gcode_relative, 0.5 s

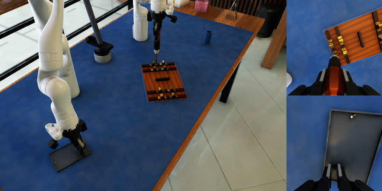R 362 -567 791, 16 -4 -99, -96 23 -17, 11. L 314 111 967, 0 1 -100, 34 -94 -1, 30. Camera 875 -877 1617, -40 60 -70, 83 55 0

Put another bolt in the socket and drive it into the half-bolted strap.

T1 G91 G1 X1.6 Y3.2 Z9.4 A0.3 B1.4 C0.0 S13.6
T2 G91 G1 X0.0 Y0.0 Z0.0 A0.0 B0.0 C0.0 S0.3
